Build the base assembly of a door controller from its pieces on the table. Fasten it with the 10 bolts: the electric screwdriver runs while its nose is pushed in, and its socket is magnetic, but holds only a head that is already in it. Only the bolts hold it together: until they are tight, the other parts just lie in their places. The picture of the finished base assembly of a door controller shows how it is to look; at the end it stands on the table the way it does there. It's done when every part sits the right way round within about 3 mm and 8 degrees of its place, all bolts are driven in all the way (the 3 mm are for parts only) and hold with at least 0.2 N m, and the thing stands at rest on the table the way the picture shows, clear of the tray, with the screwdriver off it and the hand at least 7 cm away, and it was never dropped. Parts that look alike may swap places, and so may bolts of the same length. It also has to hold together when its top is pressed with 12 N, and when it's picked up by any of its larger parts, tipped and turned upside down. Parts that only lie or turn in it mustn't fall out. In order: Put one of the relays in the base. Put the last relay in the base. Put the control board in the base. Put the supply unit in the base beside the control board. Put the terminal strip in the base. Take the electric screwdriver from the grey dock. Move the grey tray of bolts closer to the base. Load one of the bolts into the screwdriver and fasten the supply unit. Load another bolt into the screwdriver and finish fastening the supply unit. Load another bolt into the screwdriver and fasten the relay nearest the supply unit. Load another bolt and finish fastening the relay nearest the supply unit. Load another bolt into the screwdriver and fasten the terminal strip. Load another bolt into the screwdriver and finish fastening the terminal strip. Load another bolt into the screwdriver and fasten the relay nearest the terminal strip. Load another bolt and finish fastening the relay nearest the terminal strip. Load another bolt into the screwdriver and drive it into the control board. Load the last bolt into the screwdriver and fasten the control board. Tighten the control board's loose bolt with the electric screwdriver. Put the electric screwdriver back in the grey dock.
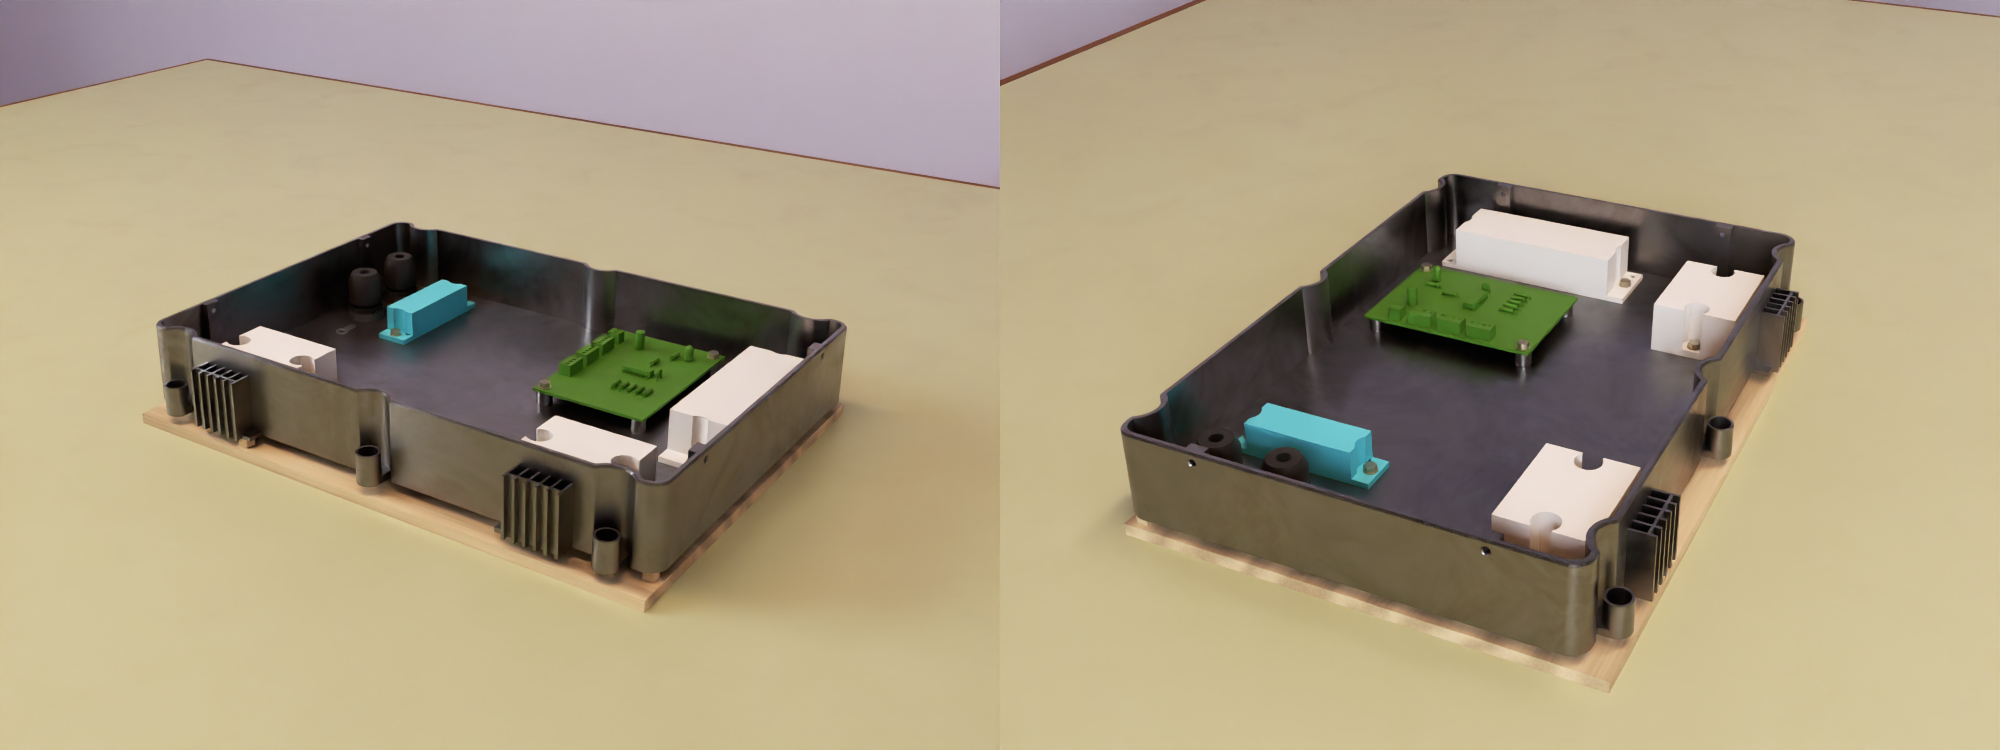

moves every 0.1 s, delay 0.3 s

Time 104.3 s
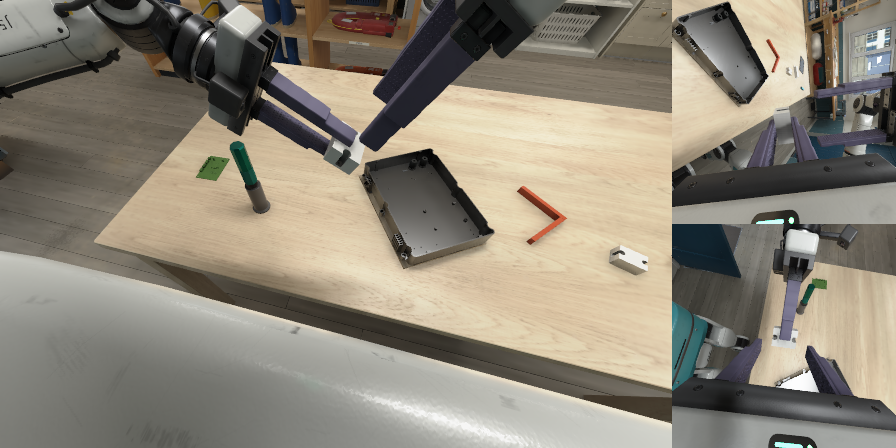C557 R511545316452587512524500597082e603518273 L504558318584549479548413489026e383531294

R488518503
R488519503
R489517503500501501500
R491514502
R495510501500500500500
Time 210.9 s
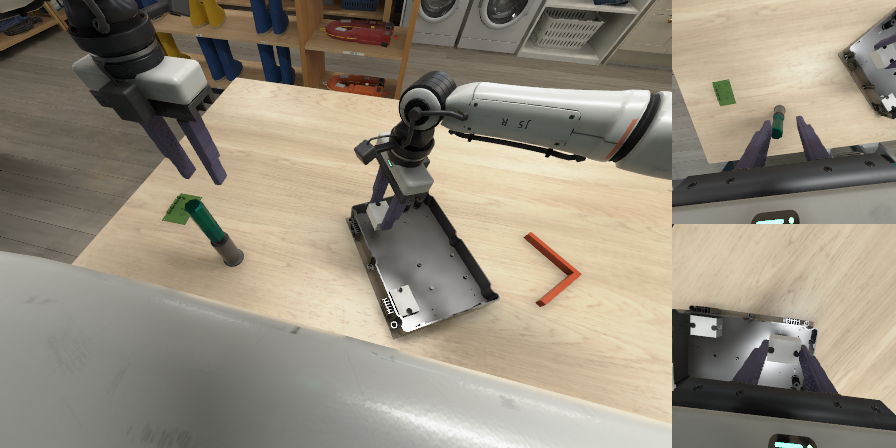C557 R522617330495600499471499596055e582534285 L447577322501600500597499476046e380523289

hold
hold
hold
hold
R500500500
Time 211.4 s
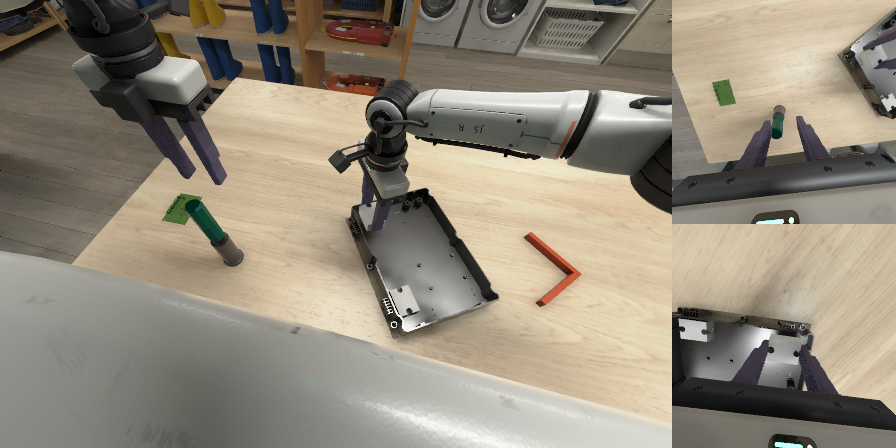C557 R520620332500600501471500596055e578534287 L447577322501600500597499476046e380523289

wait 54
R500500501
hold
R500501501
R500503501
R500505501
R500507501
R500511500
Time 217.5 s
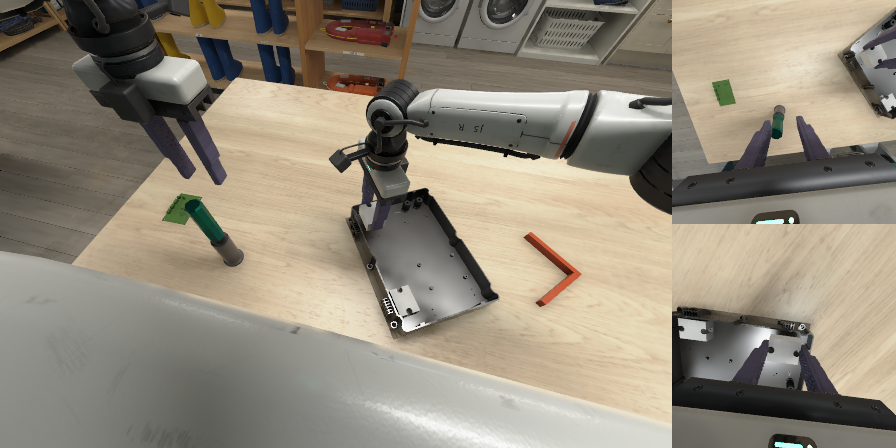C557 R520620332500600500471500596055e578534287 L447577322501600500597499476046e380523289

R499516500
R499518500
R500517500
R500514500
R500510501
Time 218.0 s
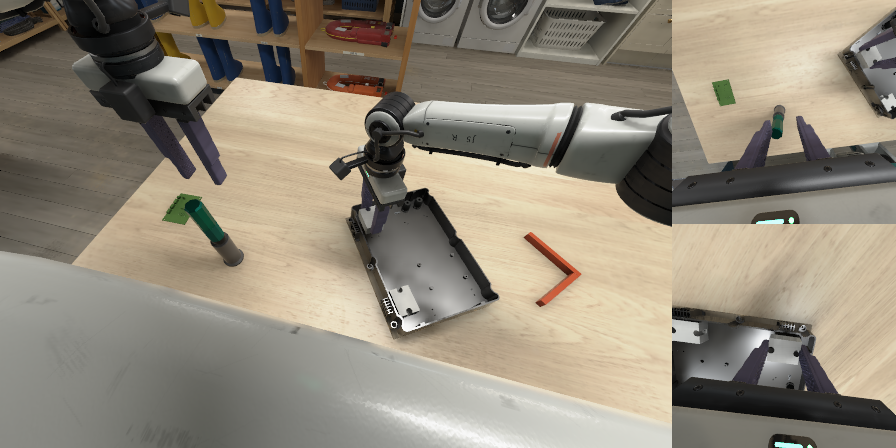C557 R520626332500600500471500596055e576538287 L447577322501600500597499476046e380523289

R500506500
R500503500
R500502500
hold
hold
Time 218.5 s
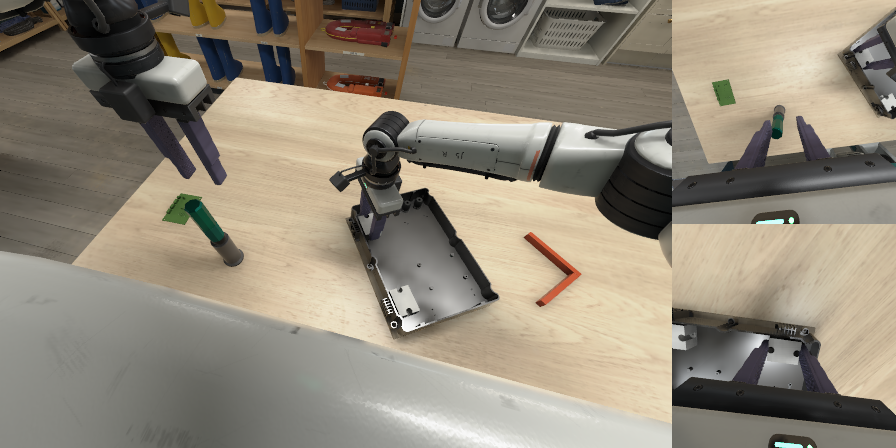C557 R520632332500600500471500596055e575541287 L447577322501600500597499476046e380523289

R500501500500500500500
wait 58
R500501500500500500514
R500501500500500500509
hold
hold
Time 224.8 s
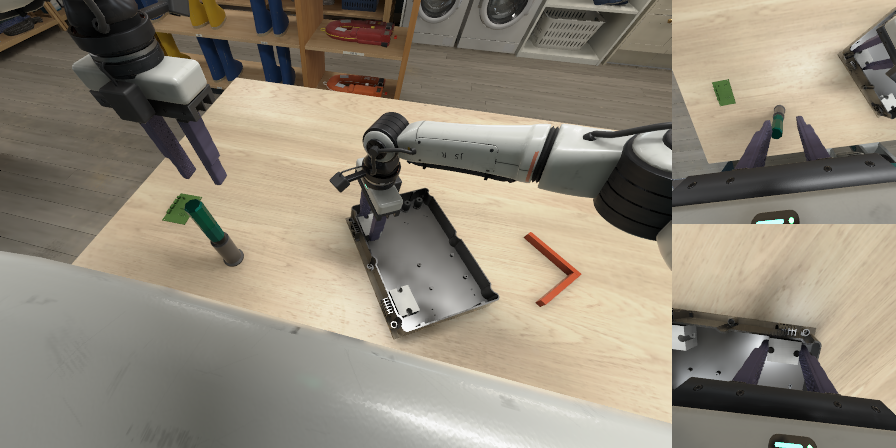C557 R520633332500600500471500596055e575541287 L447577322501600500597499476046e380523289

hold
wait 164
R500499500 L499501501500500500540
R501496501 L496504502500500500540
R501491501 L492508505500500500540
R500483500e501487501 L485513509500500500540
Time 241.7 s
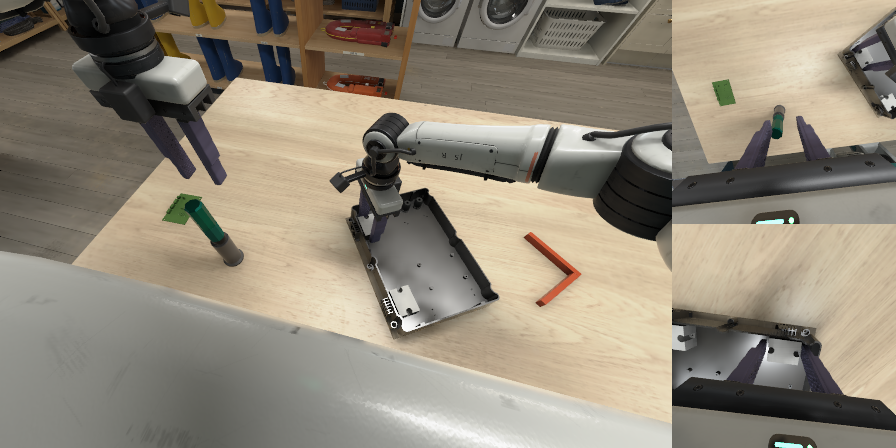C557 R520633332500600500471500596064e575542287 L447577323501600500597499476046e380523289

R501476498 L478519512500499500540
R507472494500498499500 L471525515500499500526
R514471488499497500500 L467529517
R523473484499496500500 L467528519
R530477480500495500500 L469527520501499500500
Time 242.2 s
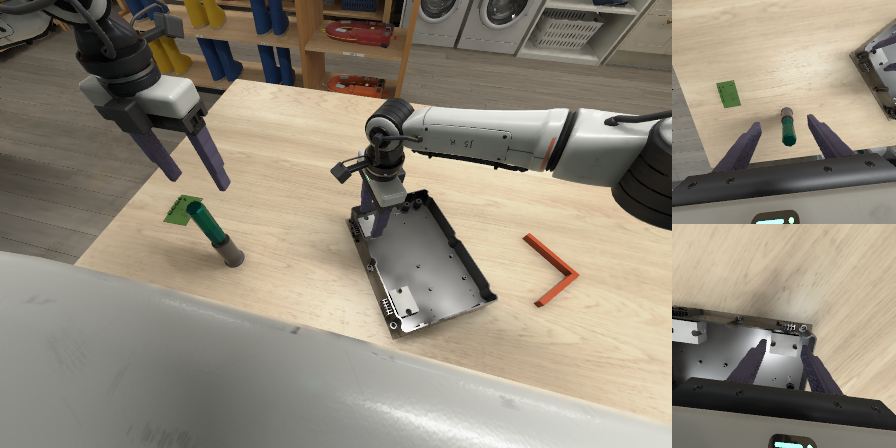C557 R521624331500600500470500595064e578536286 L437587328501600500597499477091e376528284

R535481476500494500500 L469528520
R538484474499493500500 L468528520
R539485474499493500500 L468528521
R540486475499493500500 L469528521501499500500
R540486475499493499500 L468529520
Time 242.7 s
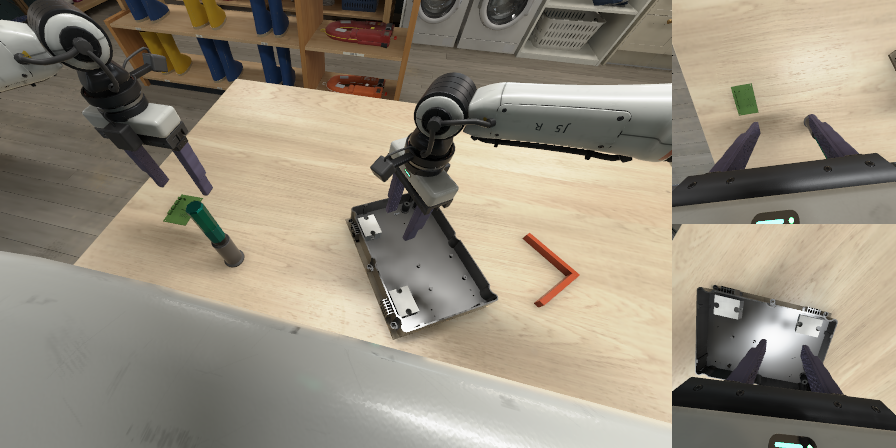C557 R538611320500600501460499592064e599527277 L419603339501600500597499478091e373532279

R540484475499493499500 L467529519501499501500
R540483474499493500500e530490464 L470526516
R540483474499493500500 L477522513
R540483474499493499500 L485515510
R540483475499493499500 L491509507
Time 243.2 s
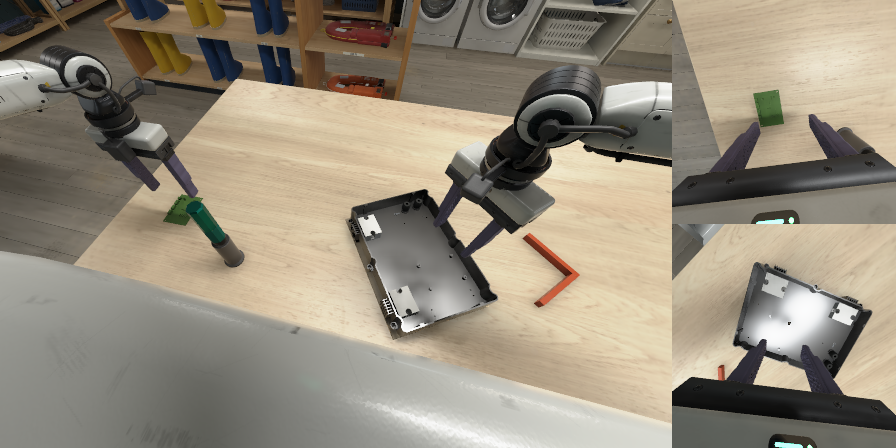C557 R560602306500600501448499586064e618522259 L401619349501600500598499479091e374535281

R539484475499493500500 L496504503
R538485475499494500500
R534487477499494499500
R529489481499495499500
R521493487499497500500
